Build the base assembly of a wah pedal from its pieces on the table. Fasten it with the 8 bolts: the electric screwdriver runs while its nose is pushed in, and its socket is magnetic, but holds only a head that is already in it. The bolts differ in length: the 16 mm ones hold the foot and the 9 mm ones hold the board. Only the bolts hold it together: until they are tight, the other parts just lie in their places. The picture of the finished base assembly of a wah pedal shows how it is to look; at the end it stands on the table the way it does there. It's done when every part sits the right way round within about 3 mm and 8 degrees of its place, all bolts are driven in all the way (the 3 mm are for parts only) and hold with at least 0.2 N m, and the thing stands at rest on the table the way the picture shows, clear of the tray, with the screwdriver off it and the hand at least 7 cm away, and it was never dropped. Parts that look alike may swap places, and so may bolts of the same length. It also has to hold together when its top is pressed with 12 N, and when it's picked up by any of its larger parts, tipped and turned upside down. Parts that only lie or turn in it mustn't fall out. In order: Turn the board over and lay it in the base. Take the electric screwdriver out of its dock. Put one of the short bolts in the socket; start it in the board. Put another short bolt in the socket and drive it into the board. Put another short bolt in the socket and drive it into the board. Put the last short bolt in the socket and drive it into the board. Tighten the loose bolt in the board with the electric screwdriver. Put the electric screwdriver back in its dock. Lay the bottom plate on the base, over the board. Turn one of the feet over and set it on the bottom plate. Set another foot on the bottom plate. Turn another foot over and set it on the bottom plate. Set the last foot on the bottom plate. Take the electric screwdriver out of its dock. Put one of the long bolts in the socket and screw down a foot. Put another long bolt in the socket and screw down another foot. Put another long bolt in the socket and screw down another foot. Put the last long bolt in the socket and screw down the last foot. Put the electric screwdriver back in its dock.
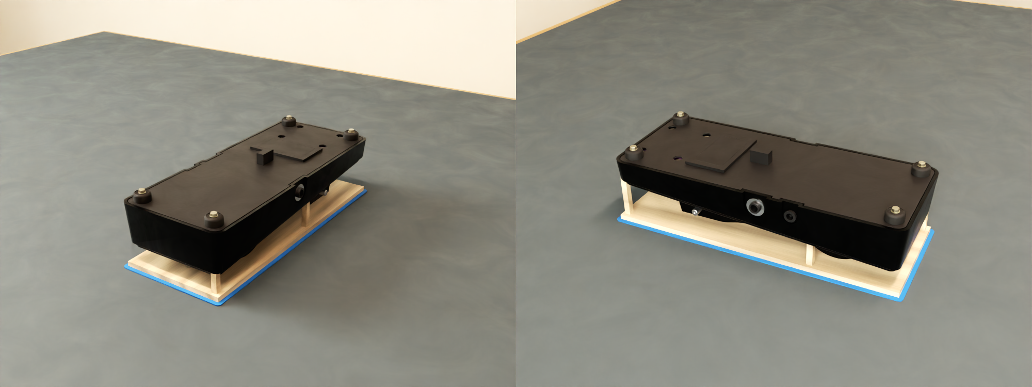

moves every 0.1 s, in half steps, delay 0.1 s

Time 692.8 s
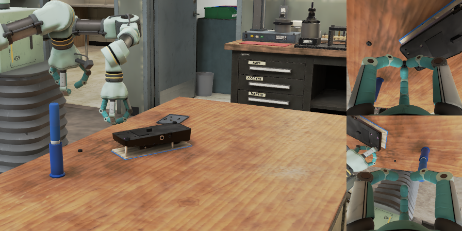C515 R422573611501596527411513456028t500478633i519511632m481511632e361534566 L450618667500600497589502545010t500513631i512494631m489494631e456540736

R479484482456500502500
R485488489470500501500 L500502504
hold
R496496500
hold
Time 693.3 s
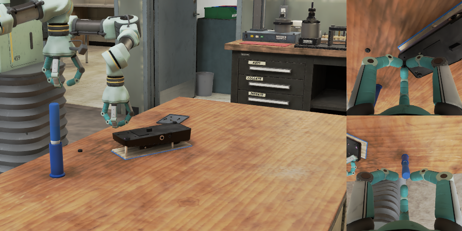C515 R418571607500600500411500455028t500478633i519511632m481511632e362528568 L451620668500600499589500545010t500513631i512494631m489494631e456540736

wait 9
Li492505495
hold
hold
hold
hold
hold
L500504504
L500508504
L500514504
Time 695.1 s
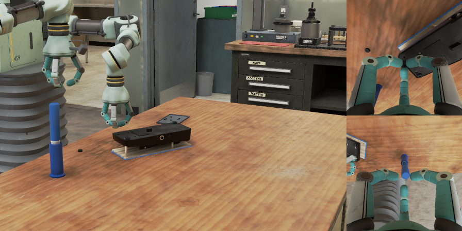C515 R418571607500600500411500455028t500478633i519511632m481511632e363528568 L451621668500600499589500545010t500513631i512494631m489494631e456541736

L500514502
L498514502
L498512502
L498508504
hold
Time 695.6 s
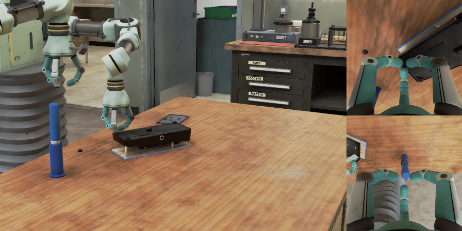C515 R418571607500600500411500455028t500478633i519511632m481511632e363528568 L451624668500600499589500545010t500513631i512494631m489494631e456543736

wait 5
L500498502
L500502502
hold
L498504502m506503496
Lt500497498i496502498m503502498
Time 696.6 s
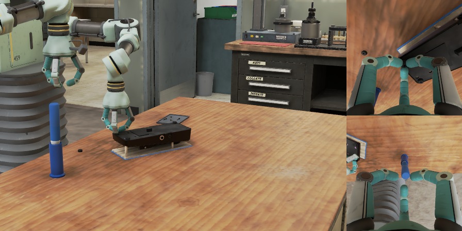C515 R418571607500600500411500455028t500478633i519511632m481511632e363528568 L451625669500600499589500545010t500513631i512494631m489494631e456544736

Lt500501500i500500501m500500501
Lt500502500i501499500m499499500
Lt500503500i503499500m498499500
Lt500503500i503498499m497498499
Lt500503500
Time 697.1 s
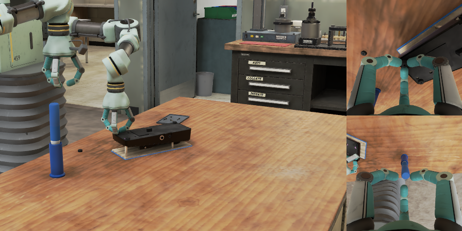C515 R418571607500600500411500455028t500478633i519511632m481511632e363528568 L451625669500600499589500545015t500516631i514493632m488493632e456544736

Li502498500m496498500
Lt500502501i502499501m497498501
Li502499501
hold
hold
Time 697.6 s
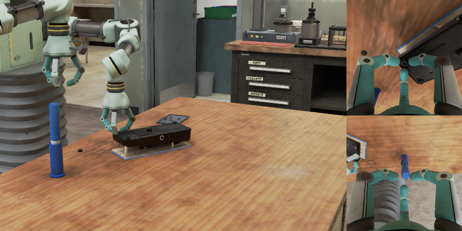C515 R418571607500600500411500455028t500478633i519511632m481511632e363528568 L451625669500600499589500545023t500520633i517491632m483490632e456544736

Lt500501500
L498494502t500502500i502498500m498499500
L498486502
L498480502t500502500m498499500
L500476502
L500478504
L500476504
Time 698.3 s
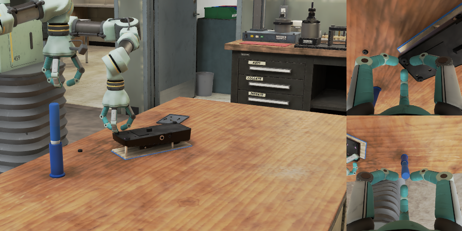C515 R418571607500600500411500455028t500478633i519511632m481511632e363528568 L451622668500600499589500545028t500522632i519489632m481489633e456542736

L498480504
hold
L498494502
hold
hold
hold
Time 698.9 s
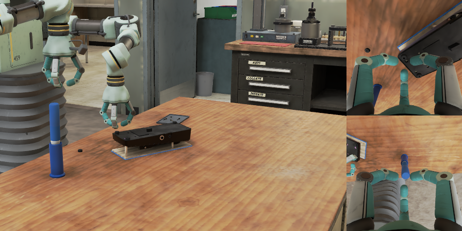C515 R418571607500600500411500455028t500478633i519511632m481511632e363528568 L451620668500600499589500545028t500522632i519489632m481489633e456540736

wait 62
R496498498 L494496503
R493498489 L486490503
R490498477 L472484502
R487496467 L450480500
R485496461 L428482498
R485498463 L406486498
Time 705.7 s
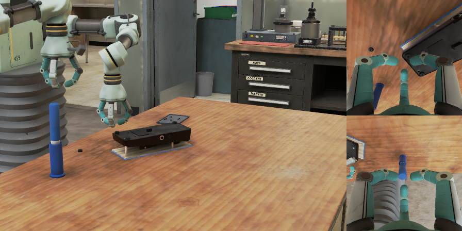C515 R417571602500600500411500455028t500478633i519511632m481511632e358528566 L446617668500600499589500545028t500522632i519489632m481489633e456539735

R488498473 L396492499
L396504501502500500500
R496496498 L412520501
L430538502
L450552502
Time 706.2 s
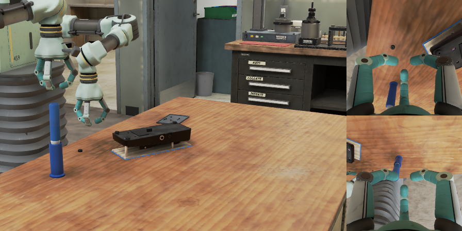C515 R415571598500600500411500455028t500478633i519511632m481511632e355528565 L425618668501600500589499545028t500522632i519489632m481489633e454541728

L466564503
L478570502
L486566503
L490554501
L492538501
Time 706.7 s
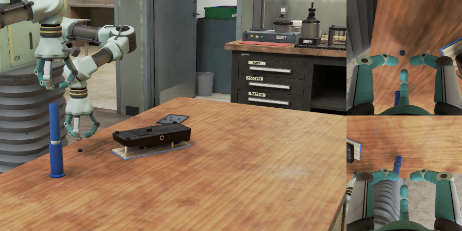C515 R415571598500600500411500455028t500478633i519511632m481511632e355528565 L419632668500600500589500545028t500522632i519489632m481489633e452552725

L494524501
hold
hold
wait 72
L498502504
L498506504
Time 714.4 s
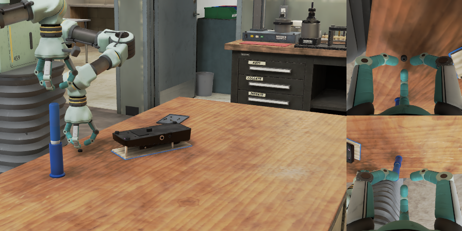C515 R415571598500600500411500455028t500478633i519511632m481511632e355528565 L418637668500600500589500545028t500522632i519489632m481489633e451555725

L498512504
L498512504
L498514504
L498512504
L498510504
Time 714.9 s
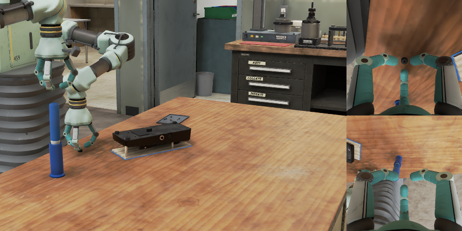C515 R415571598500600500411500455028t500478633i519511632m481511632e355528565 L418640668500600500589500545028t500522632i519489632m481489633e451557725

L498508502
L498506502
L500506502
L500506502
L500506502
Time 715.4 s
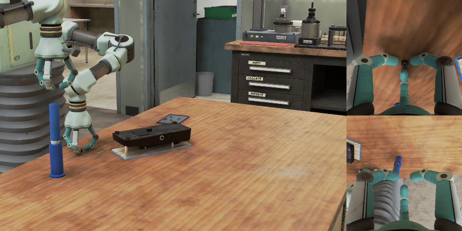C515 R415571598500600500411500455028t500478633i519511632m481511632e355528565 L418642668500600500589500545028t500522632i519489632m481489633e451559725

L498506502
L498498502
Li500500501
hold
hold
Lt500500501
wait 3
L498498504t500492500i494504500m506503500
Lt500499499i498501499m502501499
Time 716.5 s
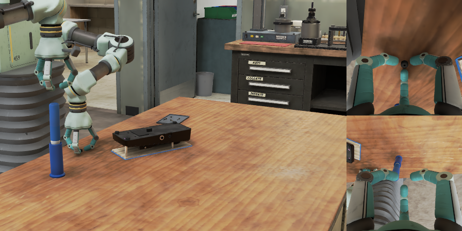C515 R415571598500600500411500455028t500478633i519511632m481511632e355528565 L418642668500600500589500545028t500522633i519489633m481489632e451559725

Lt500496498i494504497m506503497
L500498502t500494496i490506494m510505494
Lt500492496i490506494m510506494
Lt500494497
Lt500494497i493503496m507504496
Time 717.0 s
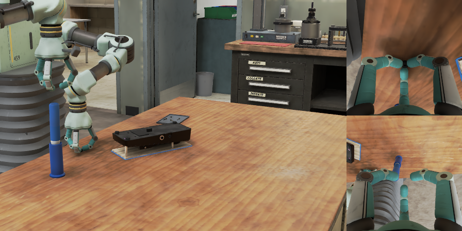C515 R415571598500600500411500455028t500478633i519511632m481511632e355528565 L418642668500600500589500545011t500515630i511494630m489493629e451559725

hold
hold
Lt500495497
Li493504495
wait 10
L498496502
L498490502
L498478502
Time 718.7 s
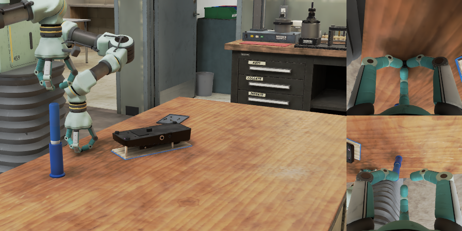C515 R415571598500600500411500455028t500478633i519511632m481511632e355528565 L418642668500600500589500545011t500515631i511494630m489493630e451559725

L500460502
L500446502
L500436502
L498434502
L500444504
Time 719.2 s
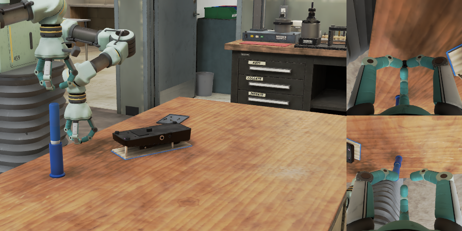C515 R415571598500600500411500455028t500478633i519511632m481511632e355528565 L418631668500600500589500545011t500515631i511494630m489493630e452551725

L500456502
L500474502
hold
hold
hold
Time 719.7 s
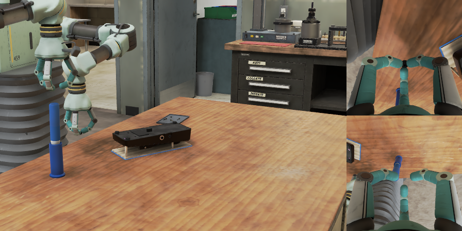C515 R415571598500600500411500455028t500478633i519511632m481511632e355528565 L418626668500600500589500545011t500515631i511494630m489493630e453548726

Lm508504494
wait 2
B500502499
B500511494
B501527485
B502543476
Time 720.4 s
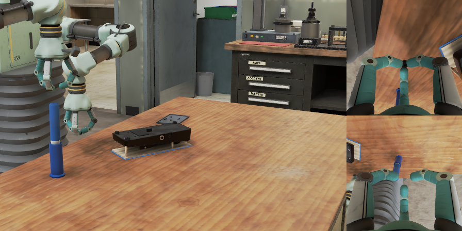C515 R414572598500600501410500456028t500478633i519511632m481511632e354528569 L418626669500600501590499544011t500515631i511494630m489493630e454548728

B502555470
B502559467
Li493503495 B502557468
L494498496500500500500 B502548473
B502534481
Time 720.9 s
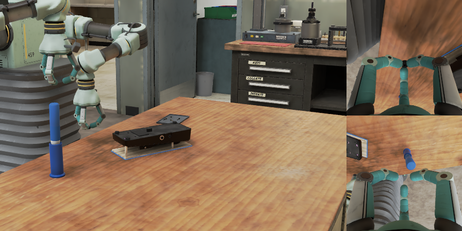C515 R414570619500600499406499465028t500478633i519511632m481511632e350528594 L424626688500600500594500535011t500515631i511494630m489493630e466548741

B501517490
B503511494
L496498496 B506519490
B511536480
B515549473
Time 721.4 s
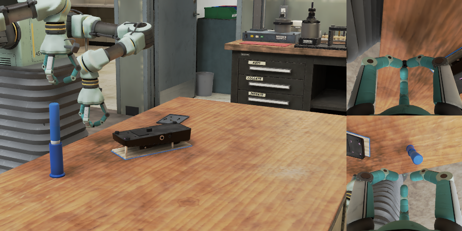C515 R413572621500600501405501469028t500478633i519511632m481511632e350528603 L427626691501600501595499531011t500514631i511494630m489493630e473548745

Lt500495498i493503496 B518557470
B519558470
B517553472
B514541477
B509526485
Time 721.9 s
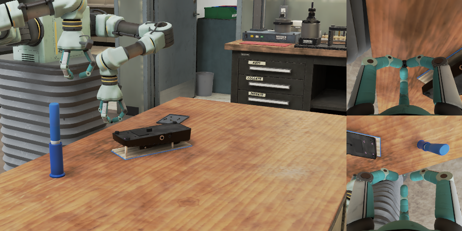C515 R423571639499600500402499479028t500478633i519511632m481511632e356528623 L444626706499600499598501521011t500514631i511493630m489493630e492548753

Lt500496497i492503495
hold
hold
hold
hold
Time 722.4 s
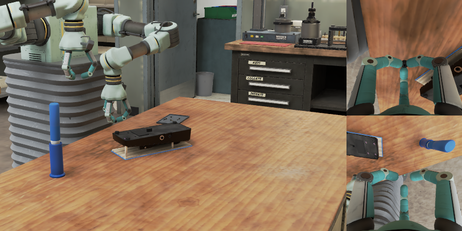C515 R422571639500600500402500481028t500478633i519511632m481511632e357528625 L444626706500600500598500519011t500514631i511493630m489493630e494548753

hold
hold
hold
hold
hold
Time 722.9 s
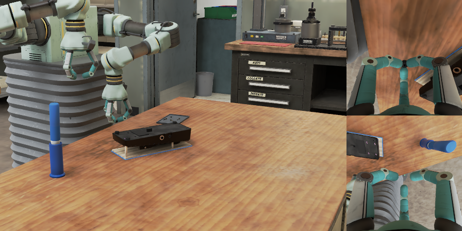C515 R424571640500600500402500481028t500478633i519511632m481511632e357528625 L445626707500600500598500519011t500514631i511493630m489493630e494548753

hold
hold
hold
hold
hold
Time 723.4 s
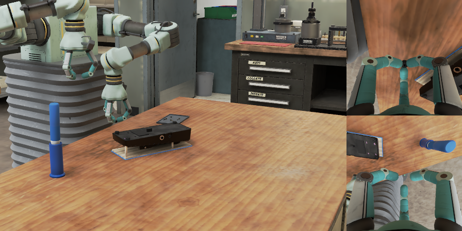C515 R423571640500600500402500481028t500478633i519511632m481511632e357528625 L445626707500600500598500519011t500514631i511493630m489493630e494548753

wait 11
L500494502
L504484500
L512472499
L527460494
L543456488
L564456479
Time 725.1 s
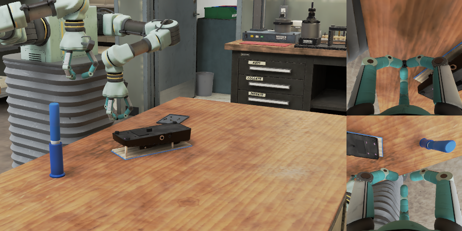C515 R423571640500600500402500481028t500478633i519511632m481511632e357528625 L448621706500600500598500520011t500514631i511493630m489493630e496544755

L582464475
L599476470
L607488467
L613494465
L613498467
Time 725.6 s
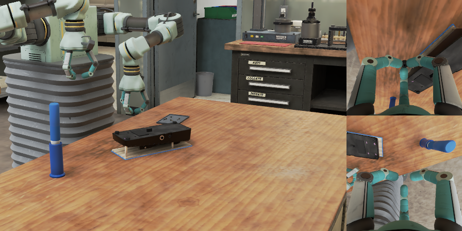C515 R423571640500600500402500481028t500478633i519511632m481511632e357528625 L467616699500600500598500519011t500514631i511493630m489493630e499539760

L613498467
L611498465
L611496463
L611498463
L607502467
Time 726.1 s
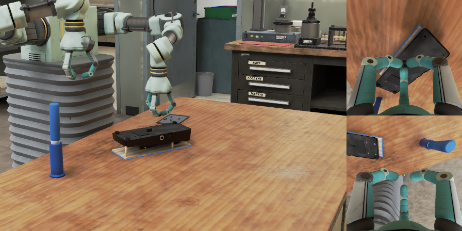C515 R423571640500600500402500481028t500478633i519511632m481511632e357528625 L492616691500600500598500519011t500514631i511493630m489493630e498539759

L597506470m508504494
L582512477
L562514481
L541514489
L522510496
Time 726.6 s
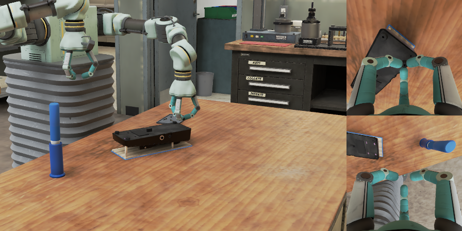C515 R423571640500600500402500481028t500478633i519511632m481511632e357528625 L511619685499600500598500519011t500514631i511493630m489493630e493544751

L510504501
hold
hold
hold
hold
hold
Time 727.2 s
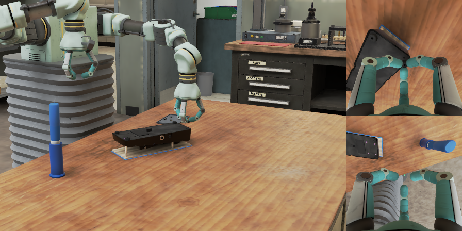C515 R423571640500600500402500481028t500478633i519511632m481511632e357528625 L513620684500600500598500519011t500514631i511493630m489493630e492545751

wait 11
L498500504m509503494
L498504504
L498510504
L498514506i492503494m508504494
L496514506t500496498
L496512506
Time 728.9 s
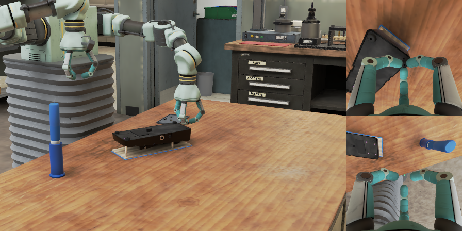C515 R423571640500600500402500481028t500478633i519511632m481511632e357528625 L513622684500600500598500519011t500514631i511493630m489493630e492547751

L496508504
L498504504
hold
hold
hold
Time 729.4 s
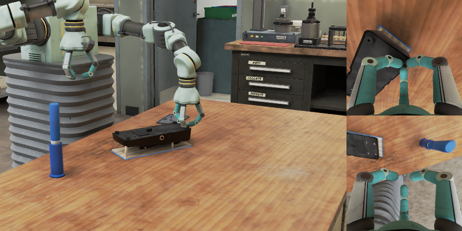C515 R423571640500600500402500481028t500478633i519511632m481511632e357528625 L513624684500600500598500519011t500514631i511493630m489493630e492547750

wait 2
L498498504
L498500504
L498502504
L498502504
L498502504t500497498i494503495m507503495
Lt500499499i497501498m503501498
Lt500501500i501500500m499500500
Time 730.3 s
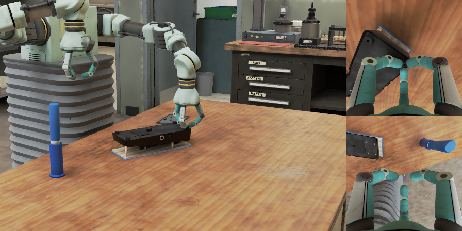C515 R423571640500600500402500481028t500478633i519511632m481511632e357528625 L512625684500600500598500519011t500514631i511493630m489493630e492548750

Lt500502500i502499500m498499500
Lt500504500i503498500m497498500
Li504498501m497498501
Lt500503501i504498502m496498502
Lt500502501
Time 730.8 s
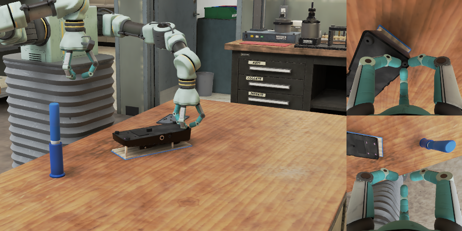C515 R423571640500600500402500481028t500478633i519511632m481511632e357528625 L512625684500600500598500519019t500518631i515491631m486491631e492548750

Li502499501
Lm498500501
Lt500503501i503498501m497499501
L498490504
L498484504t500502500
L498478504
L500476504
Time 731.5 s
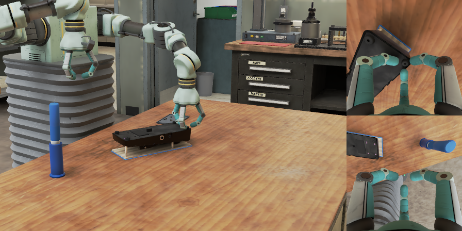C515 R423571640500600500402500481028t500478633i519511632m481511632e357528625 L512624684500600500598500519027t500522633i519489633m481489633e492547750

L500474504
L499476506
L498482506
hold
hold
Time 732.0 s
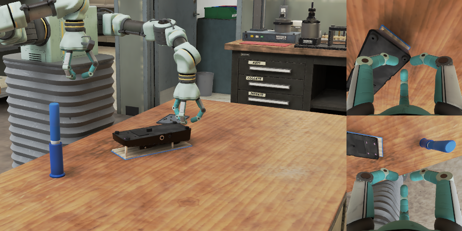C515 R423571640500600500402500481028t500478633i519511632m481511632e357528625 L512620685500600500598500520028t500522632i519489633m481489633e493544751

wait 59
Rt500496504i503502504m497502504
Rt500482511i516509512m484510512
Rt500463515i535520516m465521516
Rt500452511i544525511m456525511
Rt500459503i537521502m463521502
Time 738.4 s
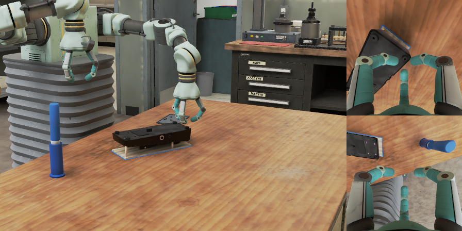C515 R423571640500600500402500481081t500452647i542524648m458524648e357528625 L512619685500600500598500519028t500522632i519489633m481489633e493544751

Rt500475498
hold
hold
hold
hold
hold
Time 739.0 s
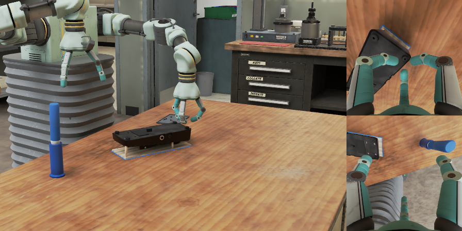C515 R423571640500600500402500481142t500418647i571541647m429541647e357528625 L512619685500600500598500519028t500522632i519489633m481489633e493544751

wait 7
R498498502500502500500t500506500i495497500m505497500 L498494506
R496502498500506500500t500512500i489494500m510494500 L497488512
R493506489500516500500t500512500i490494500m510494500 L496480522
R488508479500532500500t500509500i491495500m509495500 L495472542
R483508466500550500500t500506500i490495500m509495500 L491470563
R476506454500568500500t500505500i490494500m509495500 L489474587
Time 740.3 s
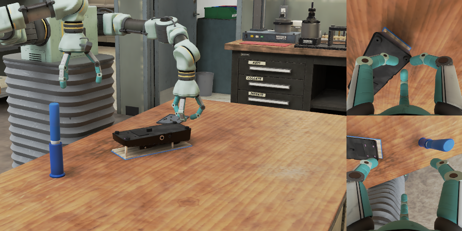C515 R422573637500600500400500492119t500432647i558534647m442534647e354530625 L512617688500600500598500519028t500522632i519489633m481489633e498541758

R473502444500580500500t500505500i490494500m509495500 L485480605
R469500437498588500500t500507500i491494500m509495500 L484490617
R469498437498590500500t500508500i490494500m510495500 L484498623
R469498435498590502500t500508500i490494500m510494500 L482504623500496500500
R469496437500586502500t500508500i490494500m510494500 L482506621498488500500t500494500i496503500m504503500
